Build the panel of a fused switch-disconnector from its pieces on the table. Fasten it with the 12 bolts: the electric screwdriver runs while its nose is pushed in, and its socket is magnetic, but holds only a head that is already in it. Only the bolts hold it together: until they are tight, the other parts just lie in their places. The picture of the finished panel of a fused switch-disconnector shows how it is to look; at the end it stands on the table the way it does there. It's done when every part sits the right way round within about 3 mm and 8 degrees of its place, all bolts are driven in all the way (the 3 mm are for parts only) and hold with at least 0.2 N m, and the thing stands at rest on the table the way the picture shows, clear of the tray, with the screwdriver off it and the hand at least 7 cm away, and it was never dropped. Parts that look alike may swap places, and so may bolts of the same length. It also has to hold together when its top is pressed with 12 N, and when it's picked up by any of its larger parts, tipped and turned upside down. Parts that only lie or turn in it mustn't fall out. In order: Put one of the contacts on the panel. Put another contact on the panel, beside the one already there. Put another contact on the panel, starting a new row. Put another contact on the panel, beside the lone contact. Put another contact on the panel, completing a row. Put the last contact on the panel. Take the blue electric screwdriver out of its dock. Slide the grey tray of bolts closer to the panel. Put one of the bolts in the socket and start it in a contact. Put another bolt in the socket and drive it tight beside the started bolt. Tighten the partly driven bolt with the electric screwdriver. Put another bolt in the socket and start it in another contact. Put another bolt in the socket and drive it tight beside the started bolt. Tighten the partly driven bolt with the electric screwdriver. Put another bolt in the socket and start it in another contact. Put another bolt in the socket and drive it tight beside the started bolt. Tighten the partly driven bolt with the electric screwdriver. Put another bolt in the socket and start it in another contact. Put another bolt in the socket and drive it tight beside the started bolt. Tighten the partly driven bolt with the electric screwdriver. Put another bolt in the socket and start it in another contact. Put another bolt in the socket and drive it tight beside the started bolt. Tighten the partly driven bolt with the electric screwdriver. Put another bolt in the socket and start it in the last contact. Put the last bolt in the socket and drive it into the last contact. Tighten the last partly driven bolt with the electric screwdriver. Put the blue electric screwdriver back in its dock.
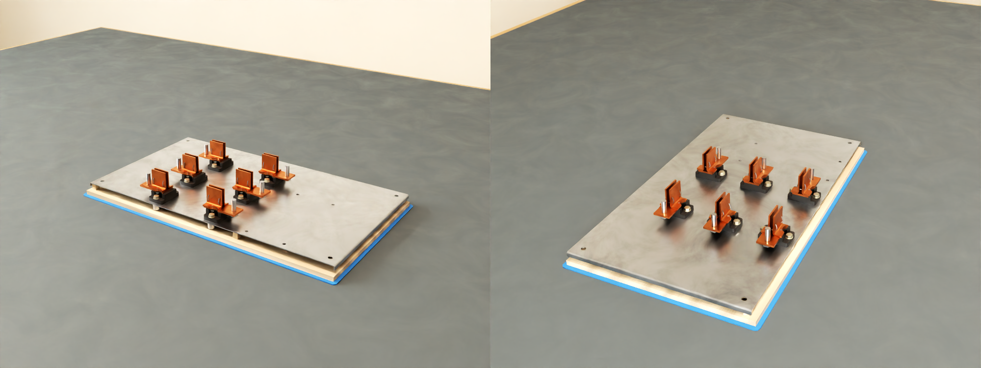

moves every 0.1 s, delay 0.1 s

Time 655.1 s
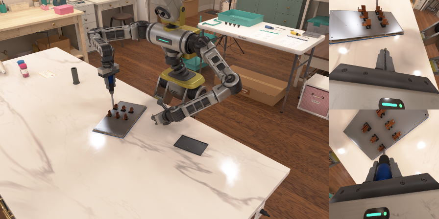C533 R425692603501600499429500429031e396641670 L485717564442552563573500568001e579654541

hold
hold
R501504500
hold
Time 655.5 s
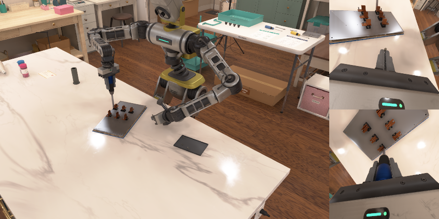C533 R425693603501600499429500429031e396641670 L485718564442552563573500568001e579654541

hold
R500505500
hold
hold
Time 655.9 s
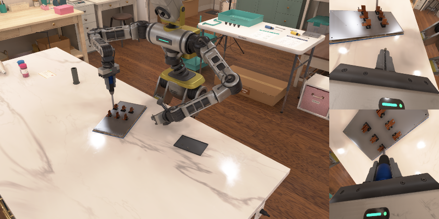C533 R425693603501600499429500429031e396641669 L485718564442552563573500568001e579654541

hold
hold
hold
hold
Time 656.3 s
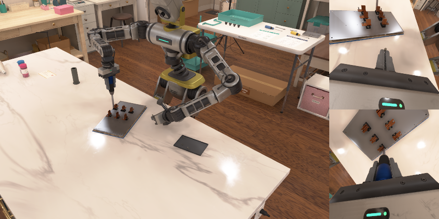C533 R425693603501600499429500429031e396641669 L485717564442552563573500568001e579654541

hold
hold
hold
hold
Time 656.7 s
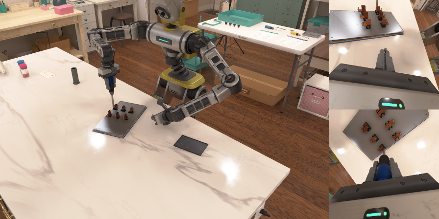C533 R425693603501600499429500429031e396641669 L485717564442552563573500568001e579654541

R500504500
R500505500
hold
hold
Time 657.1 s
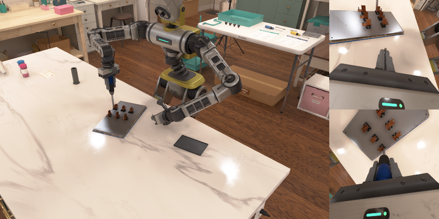C533 R425693602501600499429500429031e396641669 L485717564442552563573500568001e579654541

R500504501
hold
R500503501
R501502501
